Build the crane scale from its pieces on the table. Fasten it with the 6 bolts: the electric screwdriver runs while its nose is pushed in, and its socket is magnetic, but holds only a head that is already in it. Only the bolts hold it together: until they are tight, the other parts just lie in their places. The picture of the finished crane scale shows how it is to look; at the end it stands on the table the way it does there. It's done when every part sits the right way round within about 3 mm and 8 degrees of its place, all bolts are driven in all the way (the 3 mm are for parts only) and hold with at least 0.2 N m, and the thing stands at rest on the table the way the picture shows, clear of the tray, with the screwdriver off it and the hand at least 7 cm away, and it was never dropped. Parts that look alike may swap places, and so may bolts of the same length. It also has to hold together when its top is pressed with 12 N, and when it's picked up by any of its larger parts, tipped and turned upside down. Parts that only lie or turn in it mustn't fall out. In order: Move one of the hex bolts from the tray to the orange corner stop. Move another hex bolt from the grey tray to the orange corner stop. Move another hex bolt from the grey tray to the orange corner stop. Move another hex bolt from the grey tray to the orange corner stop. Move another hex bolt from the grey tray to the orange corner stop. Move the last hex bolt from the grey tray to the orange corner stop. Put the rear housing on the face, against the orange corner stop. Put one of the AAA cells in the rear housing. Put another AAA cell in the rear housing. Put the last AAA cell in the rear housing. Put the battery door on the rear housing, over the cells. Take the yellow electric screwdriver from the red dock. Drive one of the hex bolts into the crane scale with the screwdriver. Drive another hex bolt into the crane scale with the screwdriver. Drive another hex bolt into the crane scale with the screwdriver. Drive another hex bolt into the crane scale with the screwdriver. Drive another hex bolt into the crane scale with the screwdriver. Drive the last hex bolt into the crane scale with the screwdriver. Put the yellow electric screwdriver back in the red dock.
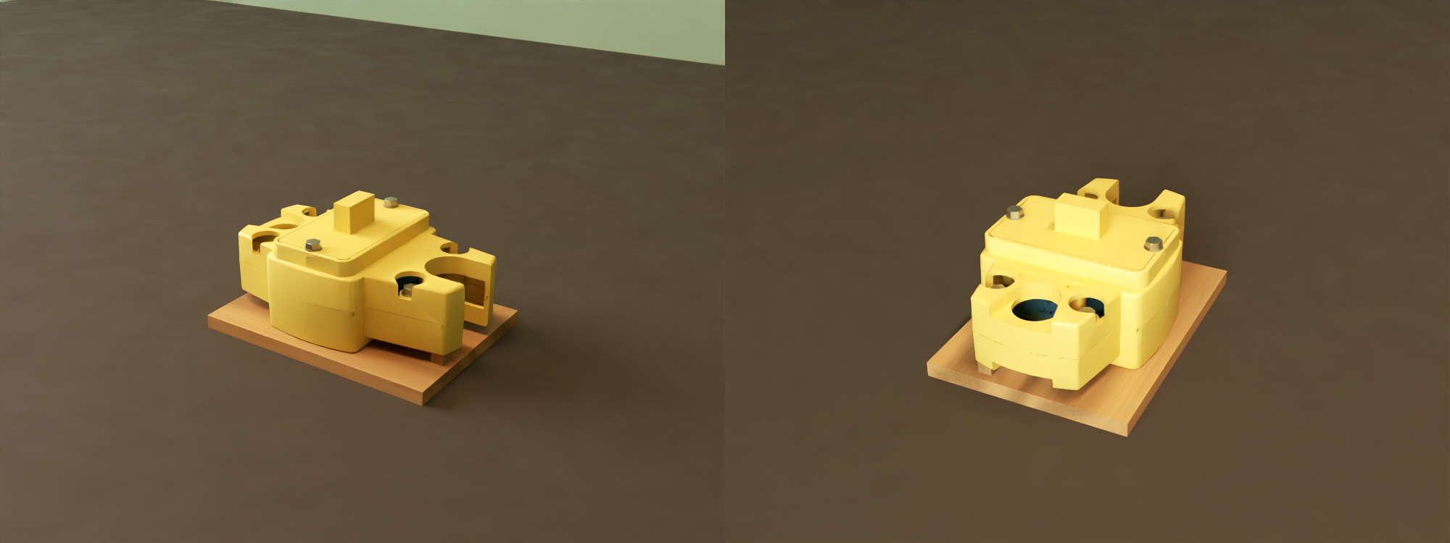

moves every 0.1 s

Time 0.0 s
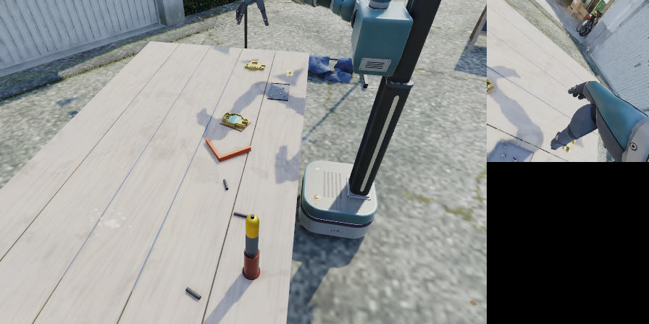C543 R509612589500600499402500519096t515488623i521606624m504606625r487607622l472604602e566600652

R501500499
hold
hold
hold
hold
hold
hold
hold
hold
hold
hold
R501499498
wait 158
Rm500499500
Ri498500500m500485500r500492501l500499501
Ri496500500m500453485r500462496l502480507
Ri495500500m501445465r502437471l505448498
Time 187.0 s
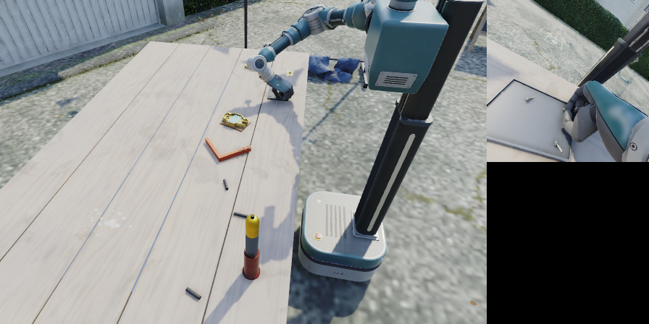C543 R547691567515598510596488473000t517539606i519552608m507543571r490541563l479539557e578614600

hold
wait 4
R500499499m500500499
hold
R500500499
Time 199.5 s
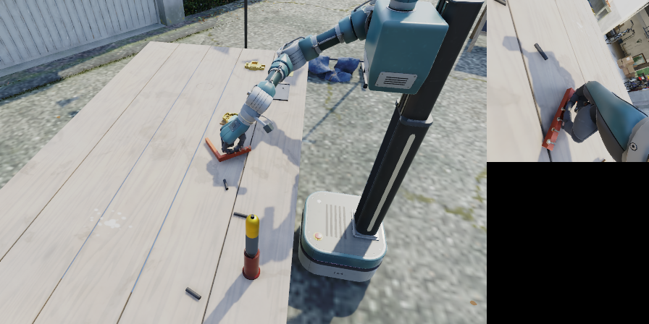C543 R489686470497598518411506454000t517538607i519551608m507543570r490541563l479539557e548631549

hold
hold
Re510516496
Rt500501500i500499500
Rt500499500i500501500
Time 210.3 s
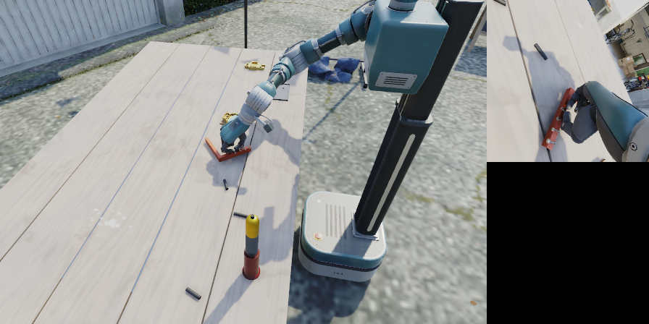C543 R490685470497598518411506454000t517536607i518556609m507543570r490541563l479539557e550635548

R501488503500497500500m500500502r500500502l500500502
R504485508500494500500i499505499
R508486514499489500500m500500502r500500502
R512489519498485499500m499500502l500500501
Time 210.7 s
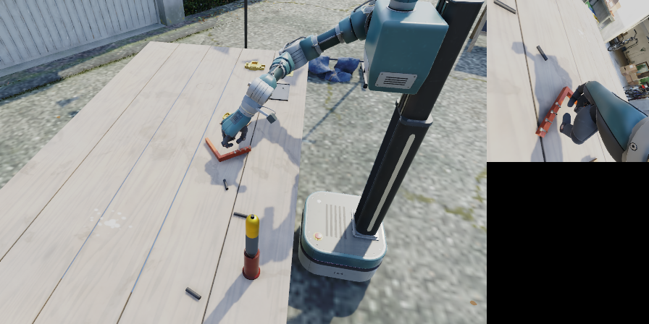C543 R491680474495598517417505444005t517532606i518562608m507543572r490541565l479539559e550632553

R514491523498482499500m499500502
R515491525498480499500
R514491526499479499500i500499500
R514492526499479498500
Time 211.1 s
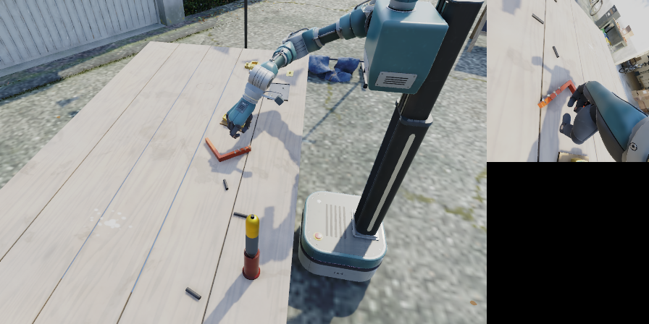C543 R497677484492599513436505424006t517532607i518562608m506543574r490541566l479539559e554629568

R514494525498479498500
R514495526498479498500
R515495527499480498500
R516495526499480498500
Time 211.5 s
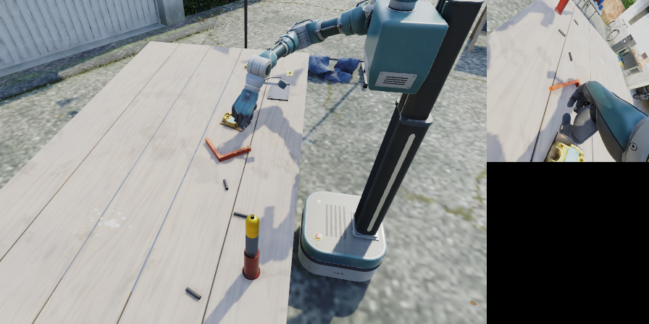C543 R503675495492599509460504408005t517532607i518562608m506543574r490541566l479539559e560623580

R517497525499479498500
R516498525499479498500
R516499525499479497500
R515499525500480497500
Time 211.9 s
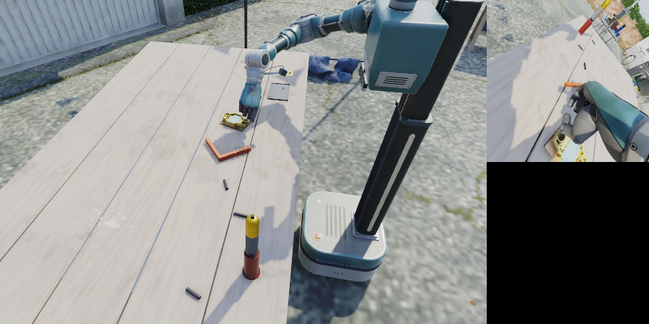C543 R509674505493600504488504401005t517532607i518562608m506543574r490541566l479539559e565619588

R515499525500480497500e508492512
R514499526500479498500
R514500527500479498500
R513500526500479498500
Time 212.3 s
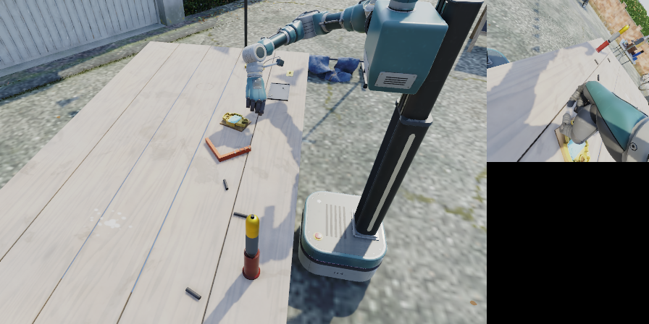C543 R515674516494600502517503401005t517532607i518562608m506543574r490541566l479539559e569617593

R513500526501479497500
R512499525501479497500
R513499525501480498500
R513499526501480498500
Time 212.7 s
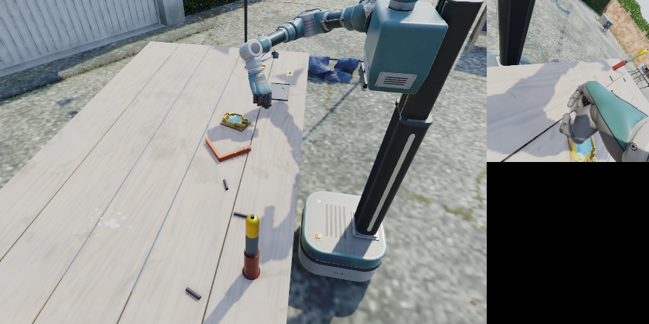C543 R520673527497600501544503410005t517532607i518562608m506543574r490541566l479539559e570616595

R514500526501479498500
R513500525501479497500
R512500524502480498500e499493502
R513500524502480498500
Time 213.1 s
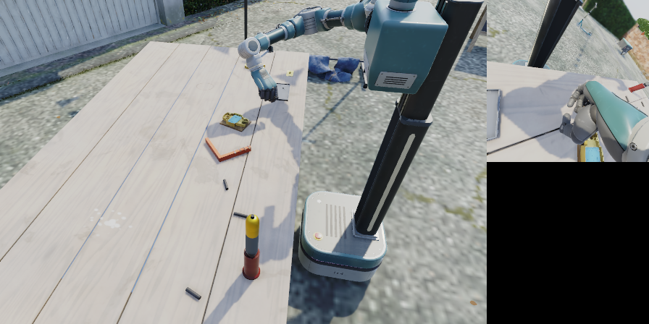C543 R525673537499600502568502426005t517532607i518562608m506543574r490541566l479539559e571614596

R514499525502479498500
R515499525502479498500
R515498525502480498500
R515499524502480498500
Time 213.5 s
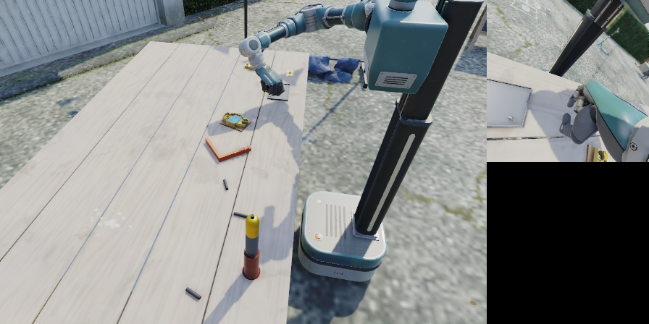C543 R531673548501600504586501449005t517532607i518562608m506543574r490541566l479539559e573612598

R516500524503480499500
R516501523503479499500
R515502523502479499500e506493506
R514503524502479499500e505489506
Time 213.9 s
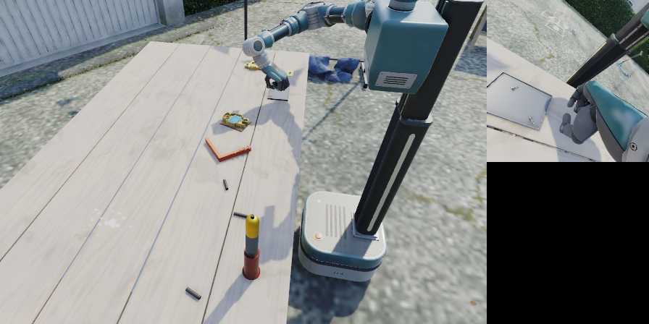C543 R536674558500600506597501476005t517532607i518562608m506543574r490541566l479539559e575610600

R514504525503480499500e504485507
R514506525503480499500
R513508526502480499500
R514509526502479499500
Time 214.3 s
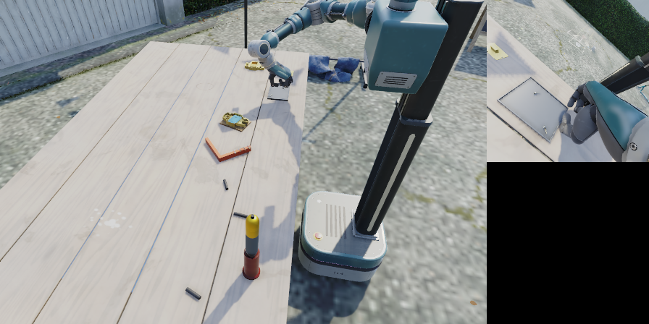C543 R542677569499600509600500504005t517532607i518562608m506543574r490541566l479539559e578605603

R515510525503479500500e510491508
R516510524503480500500e510487508
R516508524503480500500
R515508523502481500500
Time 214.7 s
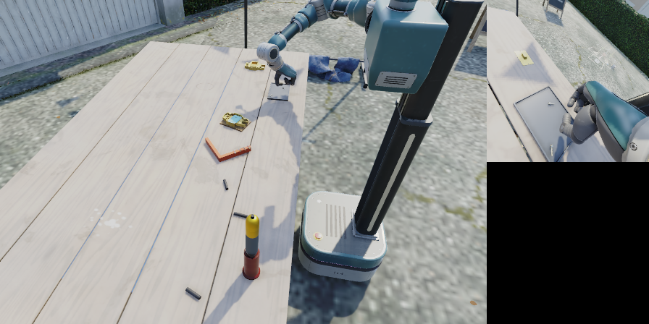C543 R548680579496599512595500532005t517532607i518562608m506543574r490541566l479539559e583602607

R512509520502483500500
R508509516502488501500
R505507509501493500500
R503505503500497500500
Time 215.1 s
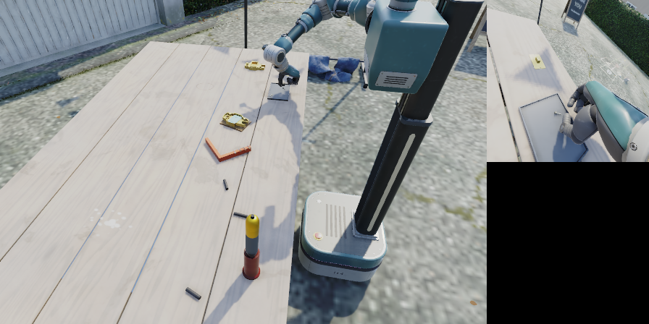C543 R550684585494599512589499546005t517532607i518562608m506543574r490541566l479539559e588601609

hold
hold
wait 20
R500501500
R499503500
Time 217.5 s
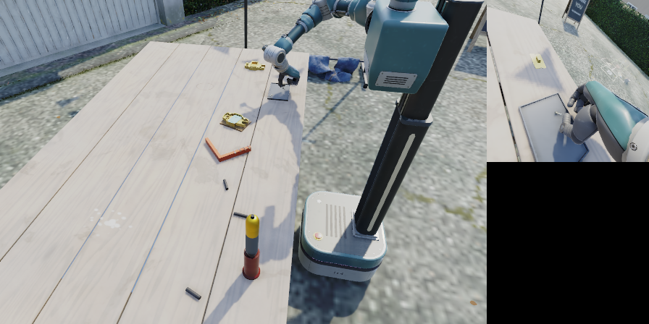C543 R550685585494599512589500546005t517532607i518562608m506543574r490541566l479539559e588602609

R499504500
R499504500
R500505500
R500505500
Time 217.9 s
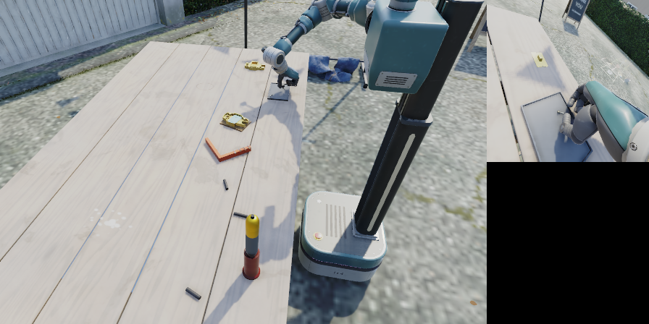C543 R550687586494599512589499546005t517532607i518562608m506543574r490541566l479539559e587602608

R499505500
R498504501501500501500
R499504501
R500504500
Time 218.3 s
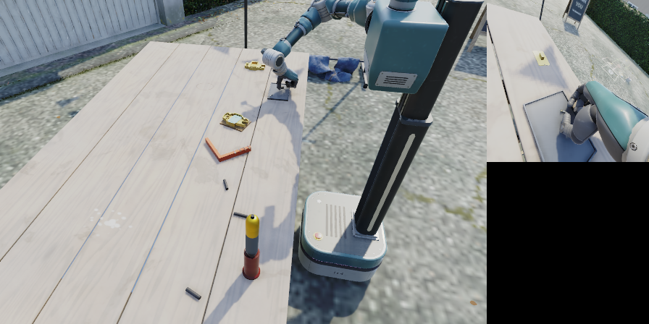C543 R549689586494599513589500546005t517532607i518562608m506543574r490541566l479539559e587603608

R500505500
R500506499
R500506499
R500505499
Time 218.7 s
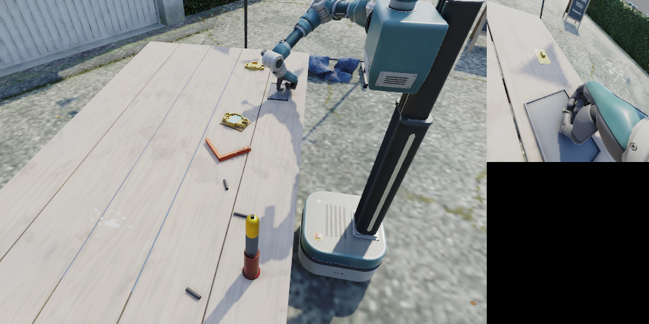C543 R549691587494599513589500546005t517532607i518561607m506543574r490541566l479539559e586604607

R501499499
hold
Ri500500501
hold
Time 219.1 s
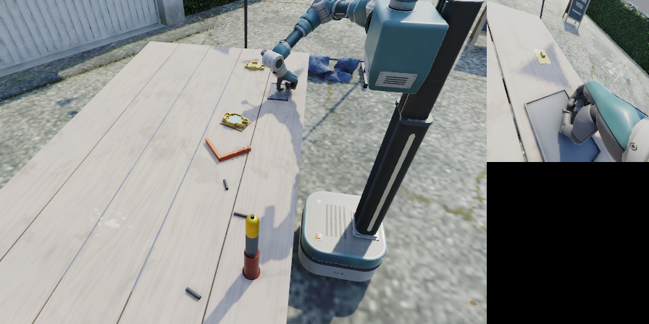C543 R549690587494599513589500546005t517532607i518562608m506543574r490541566l479539559e586604607

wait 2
Rt500505500i500495500
hold
Ri500495500
Ri501495500
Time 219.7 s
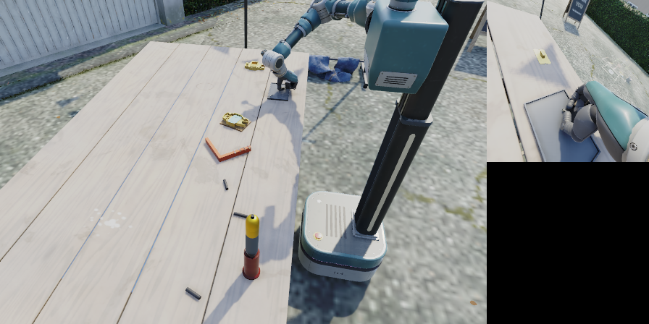C543 R549690587494599513589500546000t517537607i518558608m506543574r490541566l479539559e586604607

Rt500501500i501495500
Rt500501500i501495500
Rt500502500i500496499
Rt500504500
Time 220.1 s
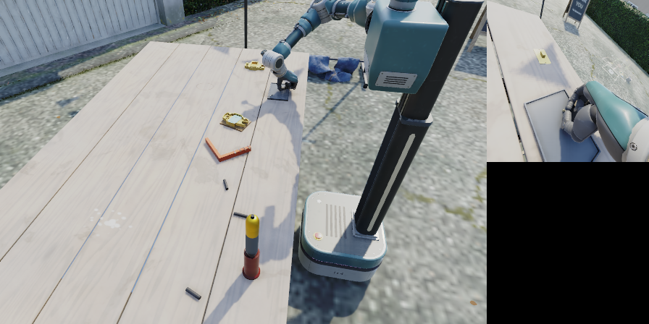C543 R549691587494599513589500546000t517538607i519552608m506543574r490541566l479539559e586604607

R501499499t500504500
Rt500500499
Rt500500499i500498499m500500499r500500499l500500499
Rt501501498i501497498m500500498r500500498l500500498
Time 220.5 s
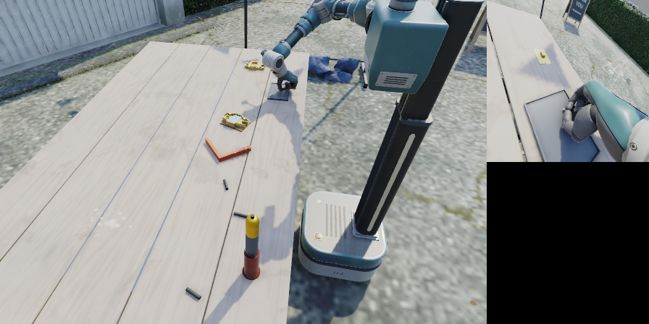C543 R549690587494599513589500546000t517539607i519552608m506543573r490541565l479539559e586604608

R501500499
Ri500498499m500500498r500500498
Rt500502499l501500499
R500500499
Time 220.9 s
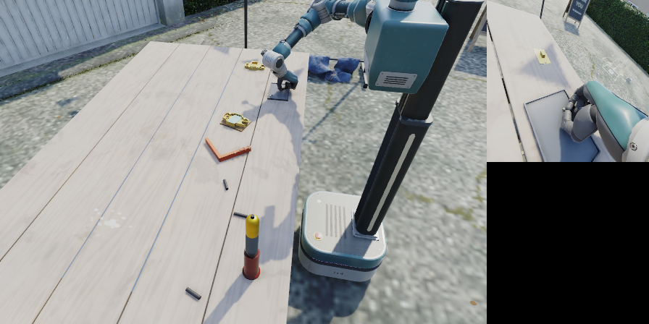C543 R549691587494599513589500546000t518538606i519552608m506543571r490541563l479539557e586604608

hold
hold
R501501499
R501500499
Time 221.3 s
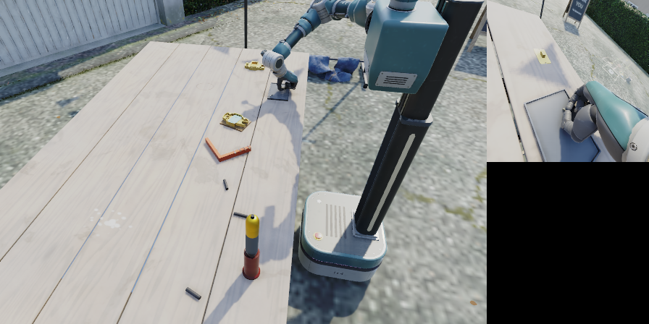C543 R549691587494599513589500546000t518538606i519552608m506543571r490541563l479539557e586604607

hold
hold
hold
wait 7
R501498499
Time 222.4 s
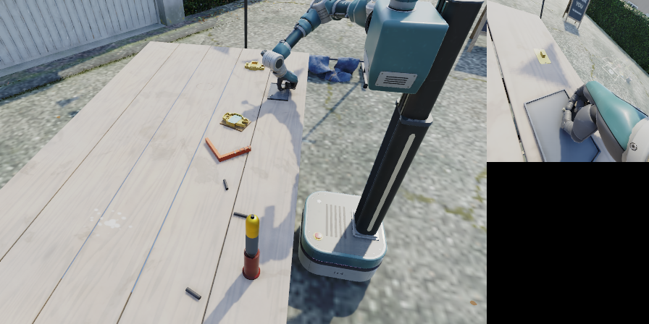C543 R549691587494599513589500546000t518538606i519552608m506543571r490541563l479539557e586604607

R500496499t499502499
R500492499
R500489499
R501487498
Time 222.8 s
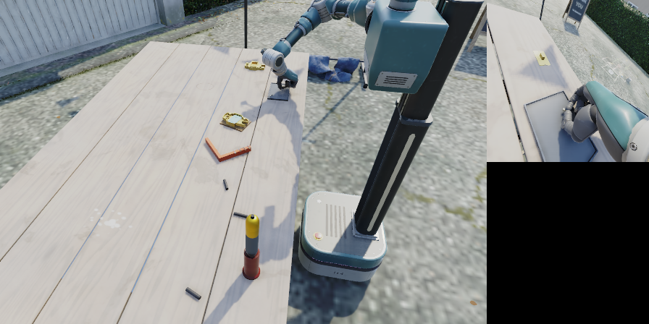C543 R549688586494599513589500546000t517539606i519552608m506543571r490541563l479539557e587603608

R501488499
R501490499
R500493499
R500496499
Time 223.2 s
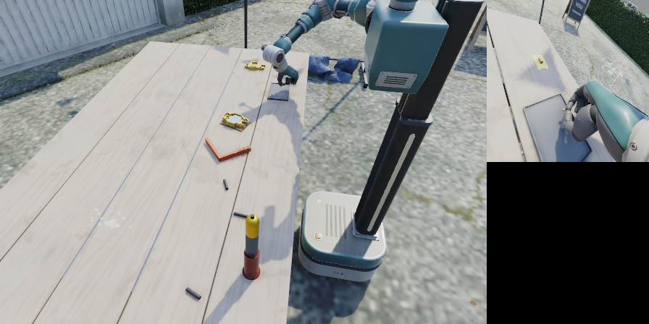C543 R549684586493599513589500546000t517539606i519552608m506543571r490541563l479539557e588602609

hold
hold
hold
Ri500497499
hold
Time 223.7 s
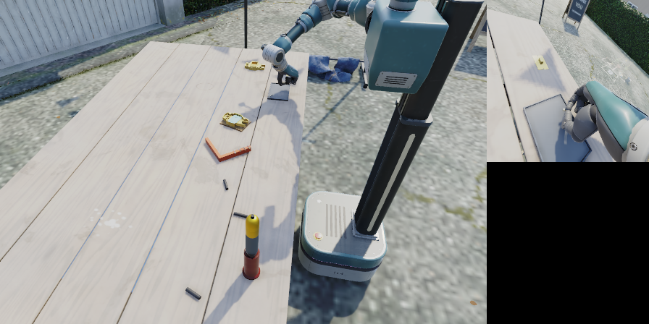C543 R549684586493599513589500546000t517539606i519552608m506543571r490541563l479539557e588602609

hold
hold
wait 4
Rt501501500
hold
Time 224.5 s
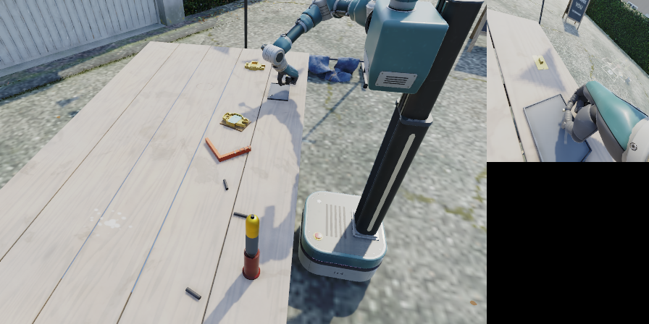C543 R549684586494599513589500546000t517539606i519551608m506543571r490541563l479539557e588602609

hold
hold
hold
hold
hold
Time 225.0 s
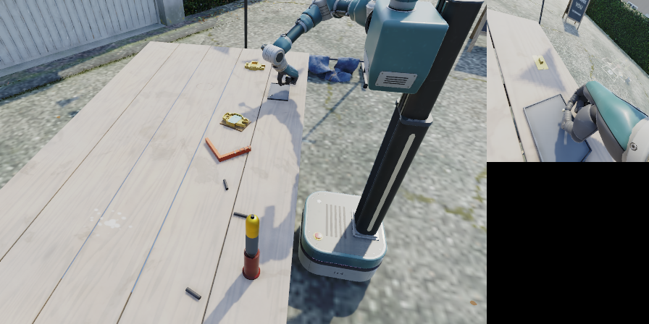C543 R549684586494599513589500546000t517538607i519551608m506543570r490541563l479539557e588602609

R500499498
R499498495500502500500
R496497491499506500500
R493494484499511499500
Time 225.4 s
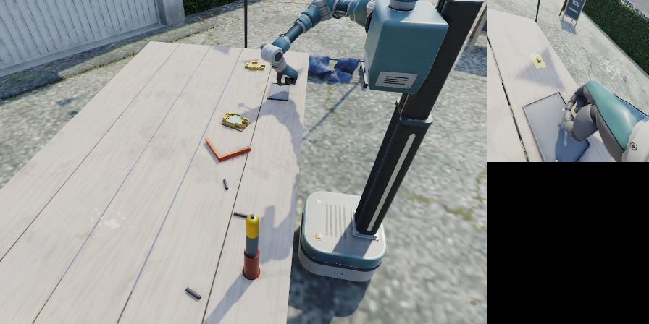C543 R548683584494599512591500541000t517538607i519551608m506543570r490541563l479539557e587602608

R490491479499515499500
R488490474498518500500
R486490472498520500500
R486490472498521500500
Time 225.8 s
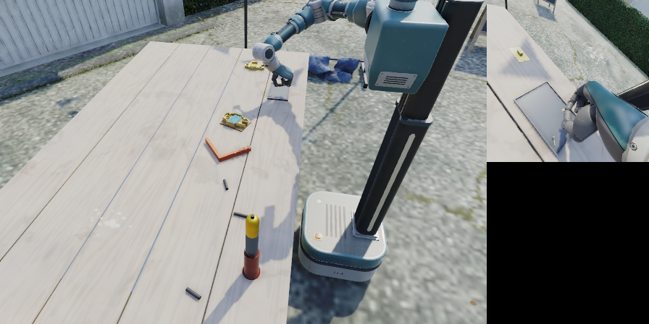C543 R543680574498599511599500517000t517538607i519551608m506543570r490541563l479539557e580604605

R486490473498521500500
R487490473498520501500
R487490471498520501500e487500493
R486489471497520501500
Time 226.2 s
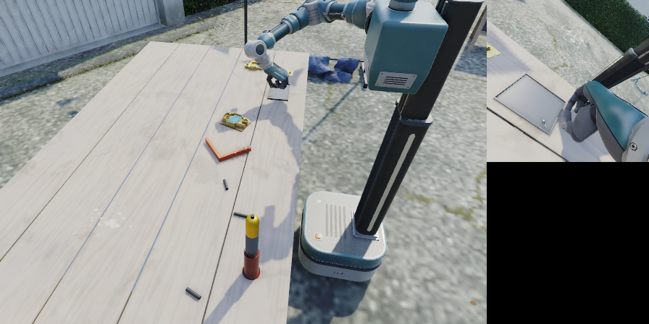C543 R537676563500600509599501489000t517538607i519551608m506543570r490541563l479539557e575605602

R485490471497521501500t500502499
R485493473498521501500
R486497474498520501500
R486499474498520501500
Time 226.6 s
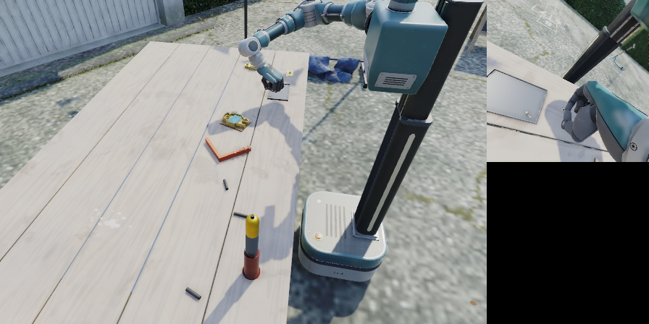C543 R531673552501600506592501461000t517538607i519551608m506543570r490541563l479539557e571606599

R487500474498520502500
R488501473498520502500
R489501474498520502500
R489501473498521502500e497503496
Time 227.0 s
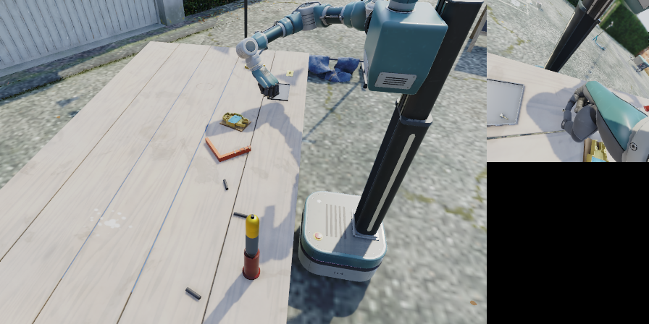C543 R526674542501600503577502437000t517538607i519551608m506543570r490541563l479539557e569609597

R487500473499521502500
R486501472499520502500
R485502472499520502500
R486501472499521503500
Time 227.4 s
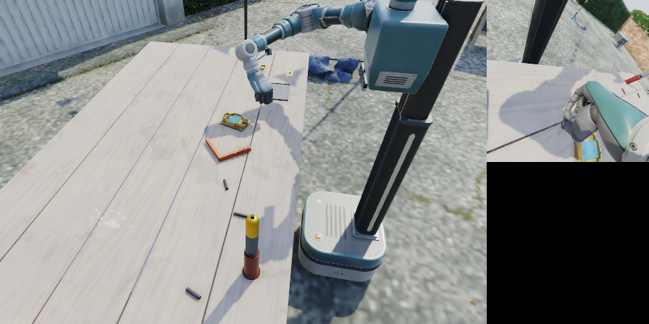C543 R519675531499600502556502417000t517538607i519551608m506543570r490541563l479539557e567610595

R486499471499521503500
R486498471499520503500
R485498470499520503500e494501495
R485498471499520503500
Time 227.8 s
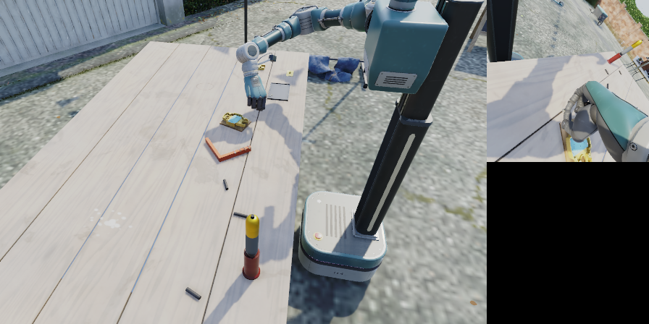C543 R513674520496600502530503405000t517538607i519551608m506543570r490541563l479539557e566612592

R485498471500520502500
R487498471500520502500
R488498471500521503500
R488499472500521503500
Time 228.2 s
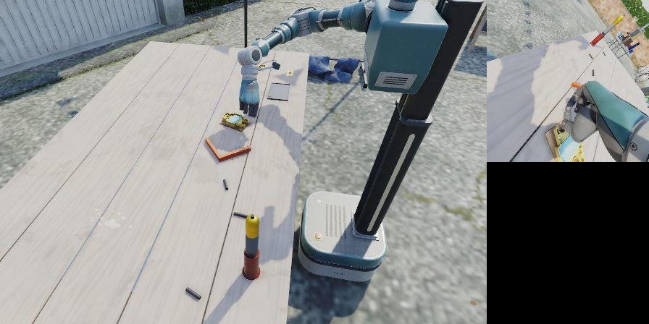C543 R507674508494600504502504400000t517538607i519551608m506543570r490541563l479539557e562612589

R487500472500521503500
R486500472500520503500e487498487
R486499472501520502500
R486498472501520502500
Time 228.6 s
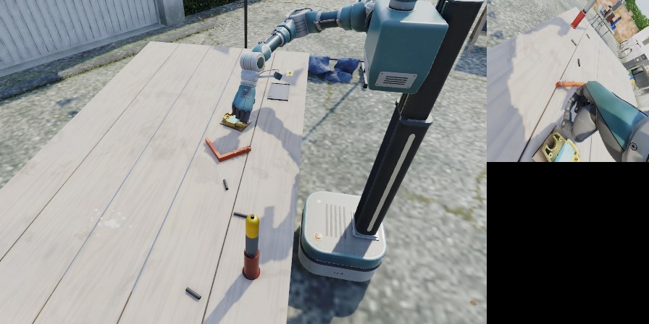C543 R501674498493600507474504404000t517538607i519551608m506543570r490541563l479539557e557612584

R487500473501521502500
R487501473501521503500
R488504472501521502500
R488505471502521502500
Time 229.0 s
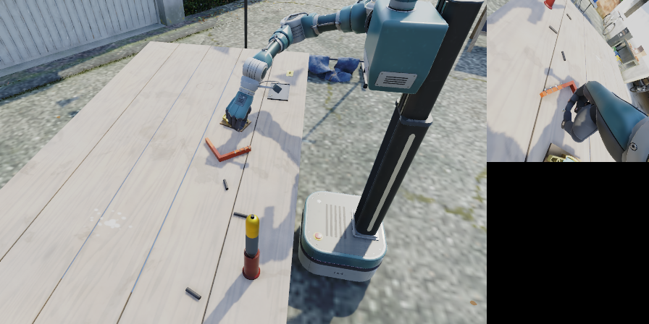C543 R496675487493599510447505415000t517538607i519551608m506543570r490541563l479539557e552614576

R488505471502521502500
R487505470502521502500
R486505470502521502500
R486506470502520502500
